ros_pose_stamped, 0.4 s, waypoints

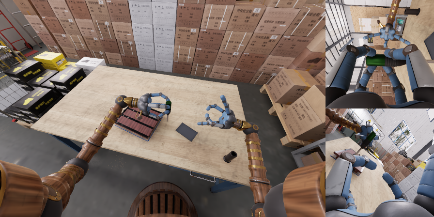R 567 -271 259, 34 92 19, 94 -34 0, 29, tips 0 -24 163, 146 0 157, 0 24 163, -146 0 157. L 574 -30 299, -13 -99 -1, -72 10 -68, 38, tips 0 31 176, 30 3 177, -1 -27 176, -27 -3 176. Base. Head 0 50. Camera 112 -1 835, 64 0 -77, 0 -100 0
right_pose: {position: {x: 0.5667, y: -0.2712, z: 0.2592}, orientation: {x: -0.522, y: -0.364, z: -0.632, w: 0.442}}
right_gripper: {position: 0.0290}
right_thumb: {thumb_x: 0.0000, thumb_y: -0.0244, thumb_z: 0.1626}
right_index: {index_x: 0.1459, index_y: 0.0001, index_z: 0.1572}
right_middle: {middle_x: 0.0001, middle_y: 0.0242, middle_z: 0.1626}
right_ring: {ring_x: -0.1463, ring_y: 0.0001, ring_z: 0.1574}
left_pose: {position: {x: 0.5743, y: -0.0297, z: 0.2994}, orientation: {x: 0.239, y: -0.669, z: 0.626, w: 0.321}}
left_gripper: {position: 0.0382}
left_thumb: {thumb_x: 0.0000, thumb_y: 0.0305, thumb_z: 0.1762}
left_index: {index_x: 0.0297, index_y: 0.0025, index_z: 0.1765}
left_middle: {middle_x: -0.0011, middle_y: -0.0272, middle_z: 0.1762}
left_ring: {ring_x: -0.0274, ring_y: -0.0026, ring_z: 0.1762}
base: {forward: 0.0000, left: 0.0000, turn_left: 0.000}
head: {pan: 0.001, tilt: 0.874}

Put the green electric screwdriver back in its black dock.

right_pose: {position: {x: 0.5666, y: -0.2712, z: 0.2590}, orientation: {x: -0.522, y: -0.364, z: -0.632, w: 0.442}}
right_gripper: {position: 0.0292}
right_thumb: {thumb_x: 0.0000, thumb_y: -0.0245, thumb_z: 0.1626}
right_index: {index_x: 0.1454, index_y: 0.0001, index_z: 0.1576}
right_middle: {middle_x: 0.0001, middle_y: 0.0244, middle_z: 0.1626}
right_ring: {ring_x: -0.1463, ring_y: 0.0001, ring_z: 0.1575}
left_pose: {position: {x: 0.5667, y: -0.0628, z: 0.3029}, orientation: {x: 0.240, y: -0.668, z: 0.627, w: 0.320}}
left_gripper: {position: 0.0231}
left_thumb: {thumb_x: -0.0030, thumb_y: 0.0112, thumb_z: 0.1651}
left_index: {index_x: -0.0013, index_y: -0.0177, index_z: 0.1563}
left_middle: {middle_x: 0.0181, middle_y: 0.0025, middle_z: 0.1571}
left_ring: {ring_x: 0.0006, ring_y: 0.0173, ring_z: 0.1582}
head: {pan: -0.002, tilt: 0.875}
